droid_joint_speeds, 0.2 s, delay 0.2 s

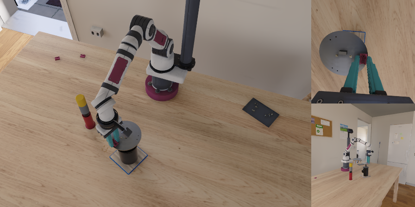R joints 3 32 79 -23 81 86, 457 -28 214, 0 0 -100, 92 -39 0, 17. Camera 844 283 1118, -54 -20 -82, -34 94 -1

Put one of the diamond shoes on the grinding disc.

[0.00, 0.01, 0.00, 0.01, -0.02, 0.00, 1.00]
